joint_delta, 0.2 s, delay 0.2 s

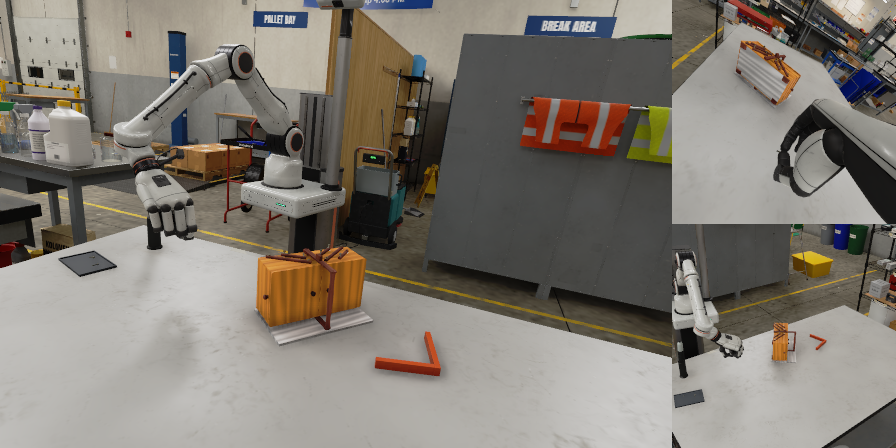R joints 0 40 90 -113 -72 93, 623 152 122, -13 6 -99, 15 99 4, 0, tips 24 55 154, 26 76 156, 9 62 101, -14 57 89, -30 56 81. Torso joints 532. Base. Camera 1208 1000 503, -81 -51 -30, -56 82 10

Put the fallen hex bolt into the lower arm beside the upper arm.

R439494485536418440500t500501500i500499500m500500501r500500500l500500500 B500500500
